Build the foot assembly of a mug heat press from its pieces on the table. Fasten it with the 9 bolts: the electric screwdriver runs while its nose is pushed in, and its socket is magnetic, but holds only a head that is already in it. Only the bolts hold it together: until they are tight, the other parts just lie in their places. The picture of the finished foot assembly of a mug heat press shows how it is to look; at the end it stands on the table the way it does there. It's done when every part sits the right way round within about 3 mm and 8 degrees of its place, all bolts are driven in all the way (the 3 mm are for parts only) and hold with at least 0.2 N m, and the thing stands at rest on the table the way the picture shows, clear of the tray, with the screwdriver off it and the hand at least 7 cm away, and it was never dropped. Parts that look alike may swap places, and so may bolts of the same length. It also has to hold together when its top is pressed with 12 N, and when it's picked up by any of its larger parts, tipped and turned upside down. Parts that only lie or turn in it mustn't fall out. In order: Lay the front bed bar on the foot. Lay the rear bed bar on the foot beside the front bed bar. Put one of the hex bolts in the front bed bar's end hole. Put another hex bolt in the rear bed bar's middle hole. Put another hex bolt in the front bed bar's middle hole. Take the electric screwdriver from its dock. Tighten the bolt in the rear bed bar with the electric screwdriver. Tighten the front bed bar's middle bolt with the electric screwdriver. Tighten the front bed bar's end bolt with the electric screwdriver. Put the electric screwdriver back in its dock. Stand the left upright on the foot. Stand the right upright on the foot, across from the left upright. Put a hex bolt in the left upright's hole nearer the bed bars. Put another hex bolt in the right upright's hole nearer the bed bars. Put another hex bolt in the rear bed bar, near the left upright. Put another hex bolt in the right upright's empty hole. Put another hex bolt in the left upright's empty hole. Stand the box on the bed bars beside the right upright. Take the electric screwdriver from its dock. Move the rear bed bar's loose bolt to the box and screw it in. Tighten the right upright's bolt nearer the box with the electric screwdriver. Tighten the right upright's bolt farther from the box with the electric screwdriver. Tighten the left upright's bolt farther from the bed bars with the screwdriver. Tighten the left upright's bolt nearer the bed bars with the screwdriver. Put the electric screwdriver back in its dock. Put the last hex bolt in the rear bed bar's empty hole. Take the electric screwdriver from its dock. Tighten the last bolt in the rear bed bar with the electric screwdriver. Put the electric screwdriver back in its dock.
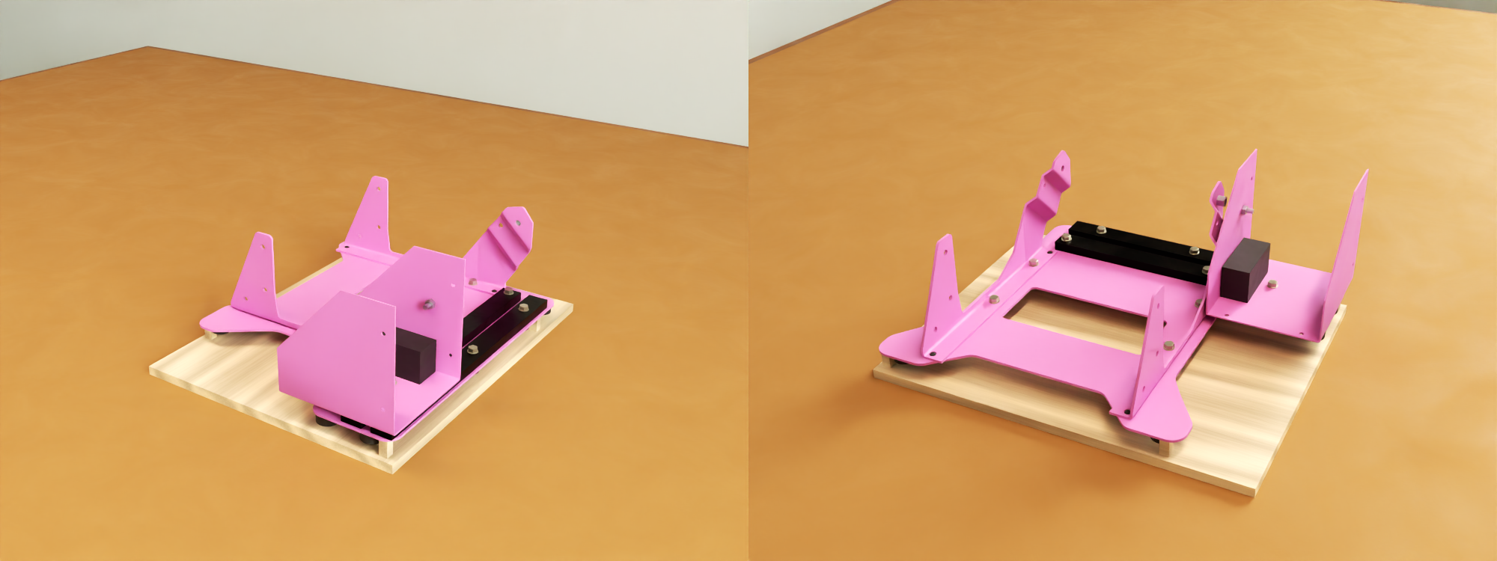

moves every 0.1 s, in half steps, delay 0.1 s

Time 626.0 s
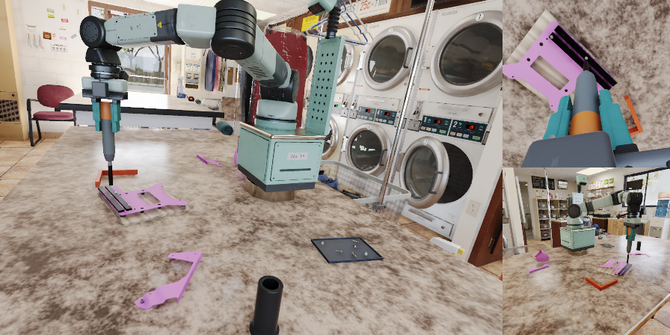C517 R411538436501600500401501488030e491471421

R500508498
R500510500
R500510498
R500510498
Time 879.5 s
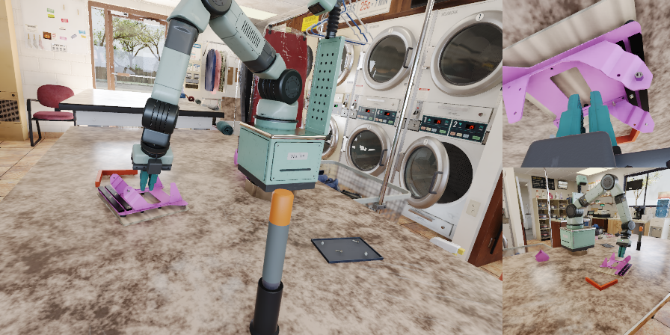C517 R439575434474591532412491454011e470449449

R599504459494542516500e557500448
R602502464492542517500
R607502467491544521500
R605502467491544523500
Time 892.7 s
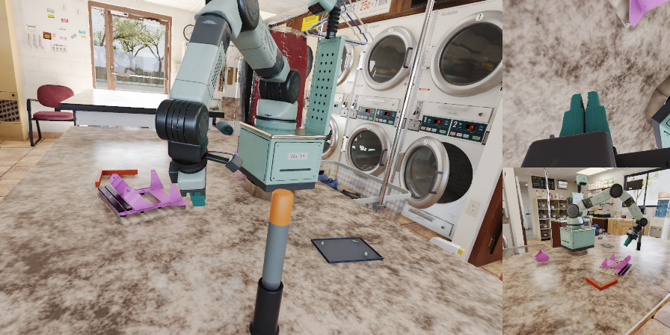C517 R477567403509586550485451586006e489459427

R394500521482494471500
R394502521482494476500e415530556
R396502520480494478500
R399500524480496478500
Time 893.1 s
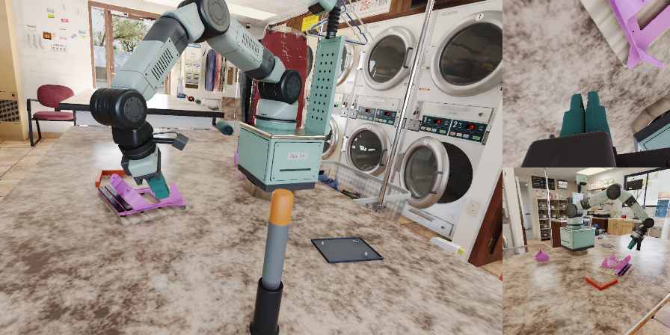C517 R455567407525588540473467590006e471463438

R399496525479496481500
R398496530477494483500
R399498534478494485500
R402506537479496489500
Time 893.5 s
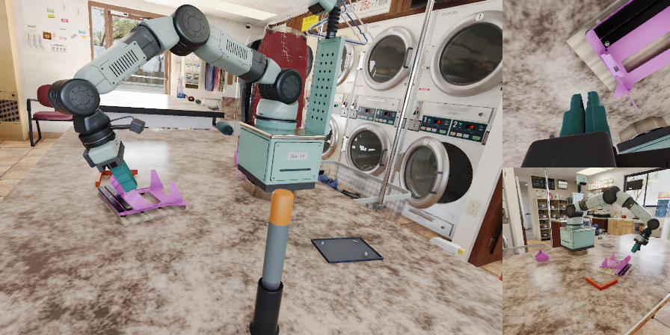C517 R434566412536589527466485593006e457470449

R410512537481496490500
R439522530486496493500
R470532520491498496500
R497544511
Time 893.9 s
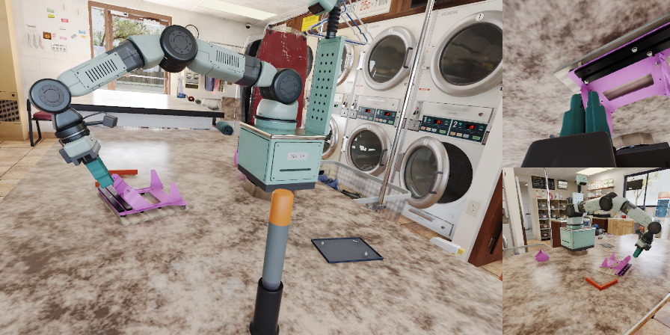C517 R418569419541589517463499593006e449481458

R509552510
R514548507
R512542505
R507524502
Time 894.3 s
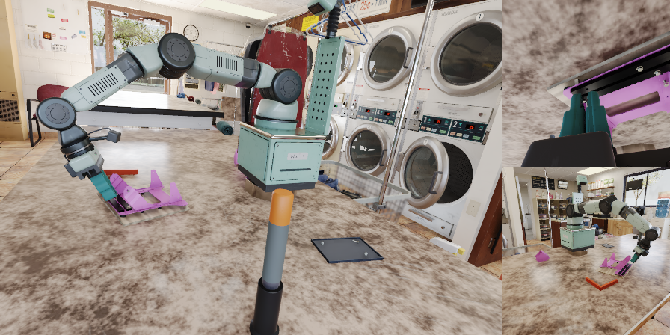C517 R419579421541590516463500593006e448486459

hold
R500500500
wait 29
R502504501
R502506501
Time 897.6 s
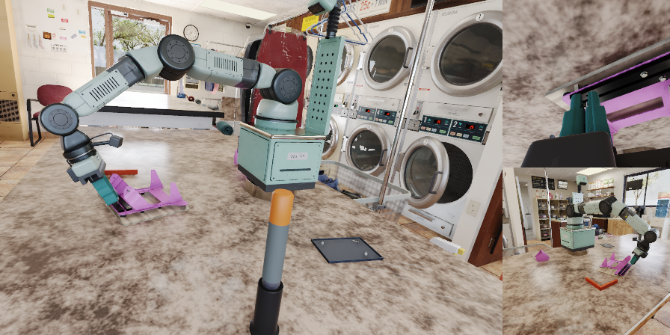C517 R420581421541590516463500593006e448487459

R502506501
R500504500
R500506500
hold
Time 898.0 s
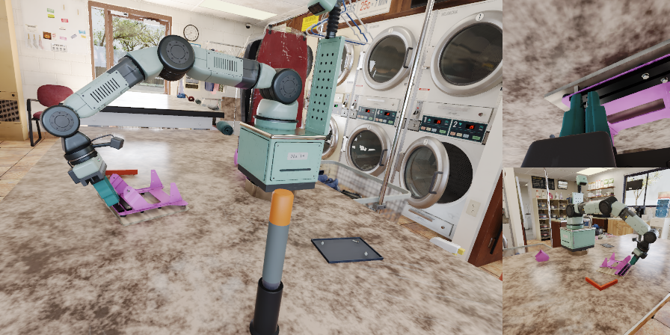C517 R420582421541590516463500593006e448487459

R500504500
hold
hold
hold
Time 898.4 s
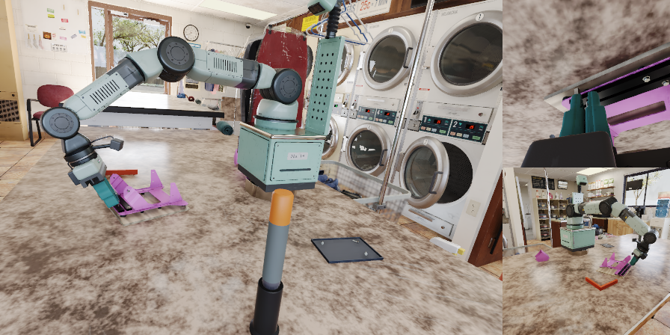C517 R420583421541590516463500593006e447488459

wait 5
R500502502
R500504502
hold
R502502500
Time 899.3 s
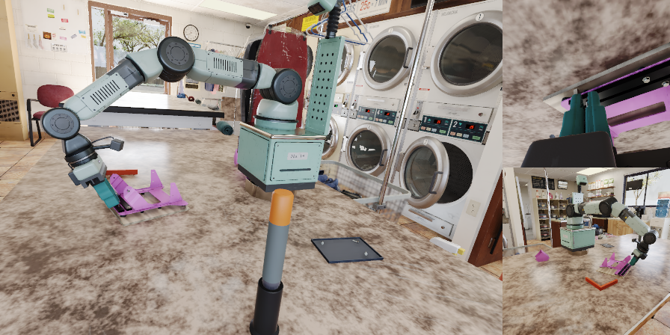C517 R420584422541590516463500593006e447488459

R501502498
R502502500
R500502502
hold
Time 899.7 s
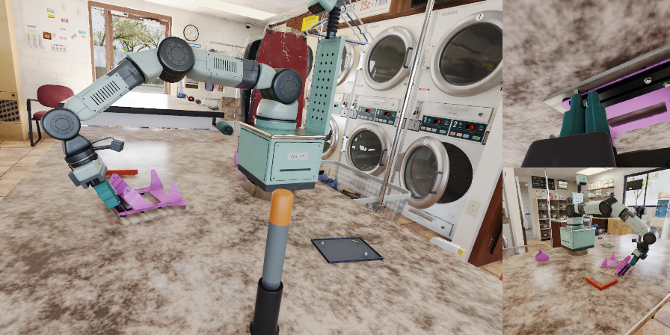C517 R421584421541590517463500593006e447488459

R498504500
hold
R500504498
hold
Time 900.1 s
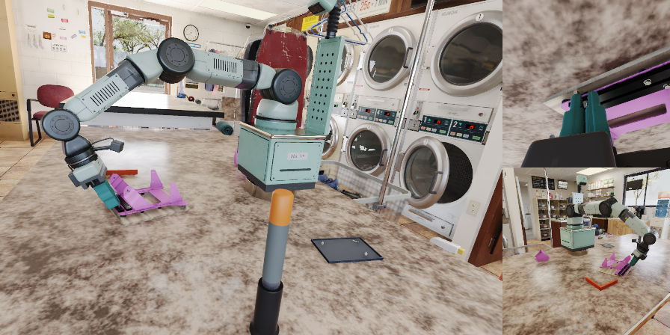C517 R420584421541590516463500593006e447489459

hold
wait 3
R502504500
R502506500
hold
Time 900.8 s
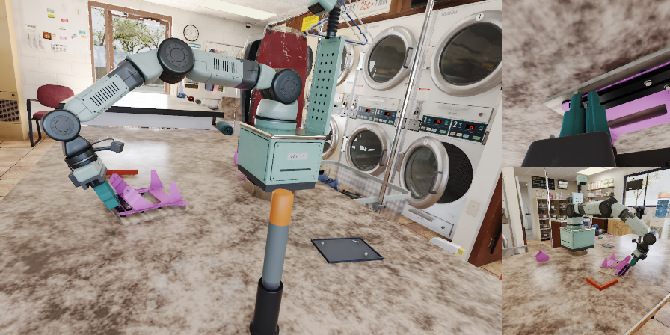C517 R420585421541590517463500593006e447489458

R502502500500500498515
R502500500500500498505
hold
hold
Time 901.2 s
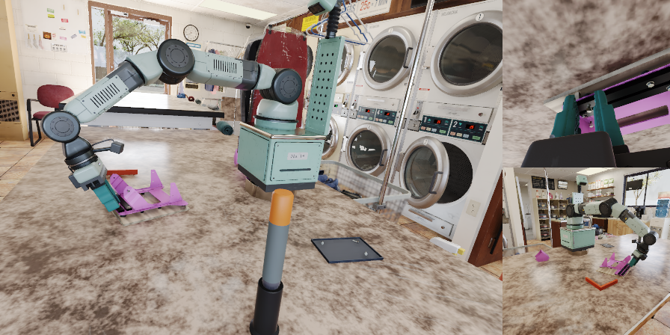C517 R421585421542589516463500593019e447489458

hold
hold
hold
hold
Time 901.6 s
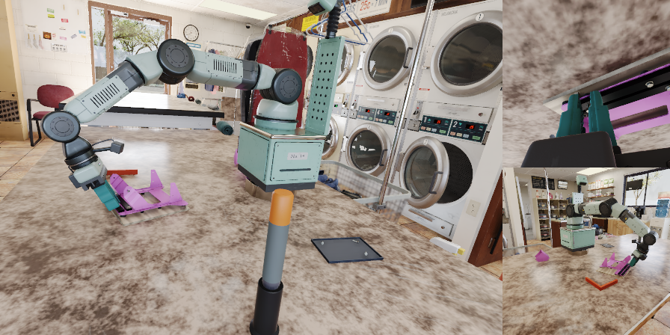C517 R421585421542589516463500593011e447489458

R498496499
R493484498
R488474495
R486466493
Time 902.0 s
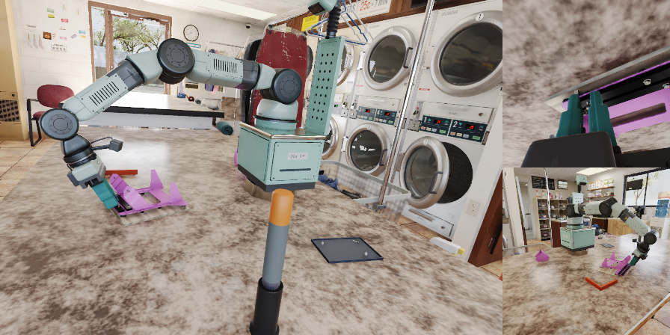C517 R420583421542589516463500593011e447489458

R488470495
R493482498
hold
hold
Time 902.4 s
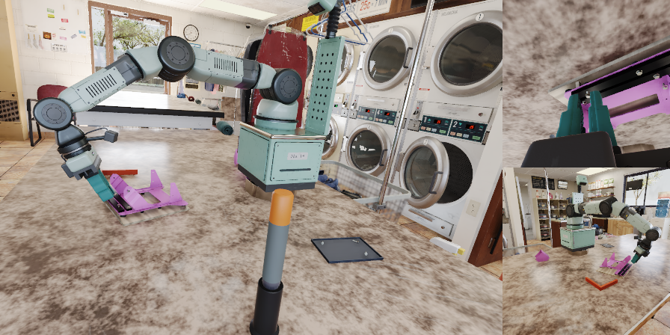C517 R418578420542589516463500593011e448488458

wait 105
R498498500
R493482498
R488464495
R487452491498498500500
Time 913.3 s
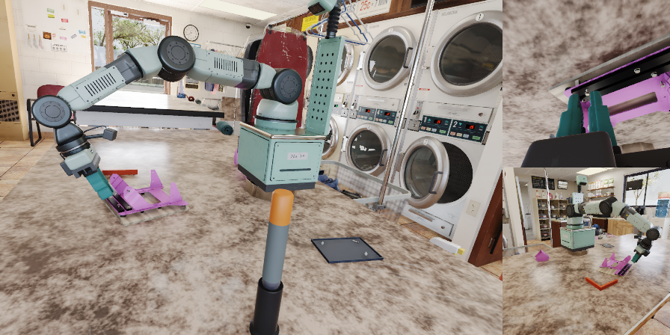C517 R417576420542589516463500593011e448487458

R494452491498494499500
R524458488495482495500
R558472483490470492500
R586484482485460489500e511438510
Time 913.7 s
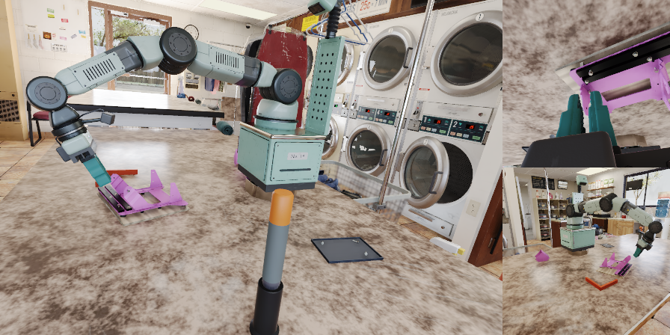C517 R419567418542589517455504589011e449482458

R603490482482454486500
R612494486482448484500
R614494488482446484500
R612498494481446482500
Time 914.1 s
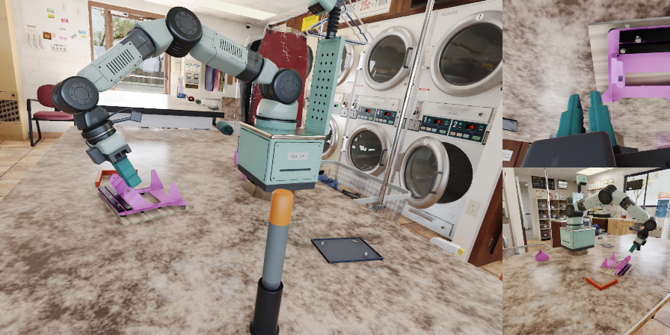C517 R440565414544587521429520568011e451470459

R607500498481446482500
R599502502481446480500
R593502501481448480500e500496502
R591502502481448480500
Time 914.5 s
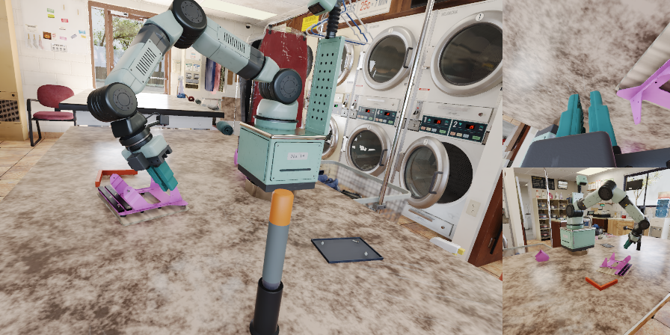C517 R462565414546585527413537532011e454464459

R589500502481446480500
R587500503482446478500
R583500504482448476500
R578502505482448476500
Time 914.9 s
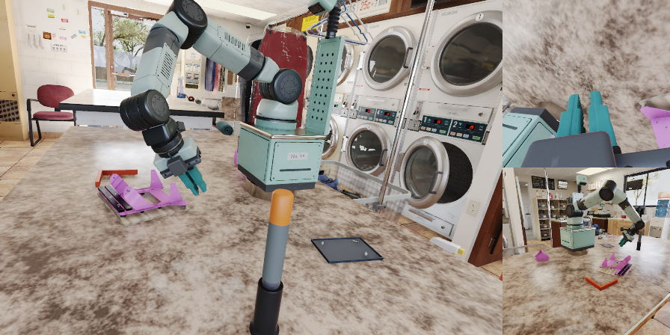C517 R480565415547582533415552492011e455464458

R573502504482448476500
R573502504482448476500
R575502502482448476500e501528481
R569506503483450475500
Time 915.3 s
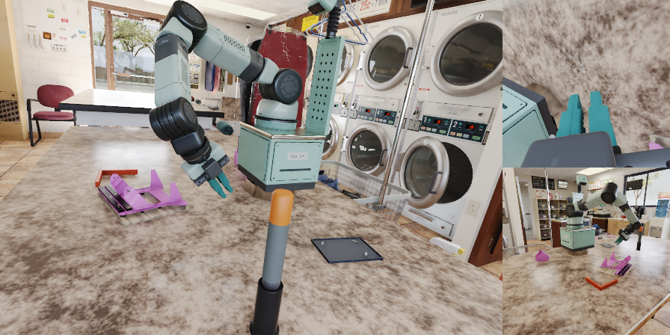C517 R496566416547579540435562456011e455467454

R565508502483450473500
R562510501483448473500
R564512498484448471500
R560514499484450471500
